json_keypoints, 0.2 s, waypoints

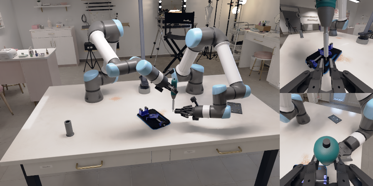R 501 107 240, -31 67 -67, 90 43 0, 35. L 515 148 98, -50 -85 -18, -86 50 0, 14. Camera 1625 -211 785, -89 9 -44, 12 99 -3
{"right": {"points": [538.2, 25.9, 320.4, 475.7, 94.9, 239.8, 525.5, 118.3, 240.0]}, "left": {"points": [574.9, 250.1, 119.9, 500.7, 156.8, 97.8, 530.1, 139.6, 97.8]}}

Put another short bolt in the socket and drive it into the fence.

{"right": {"points": [527.8, 10.9, 317.8, 470.0, 82.8, 237.8, 510.8, 101.7, 238.0]}, "left": {"points": [576.6, 273.7, 125.8, 504.2, 179.5, 103.5, 530.2, 164.4, 103.3]}}
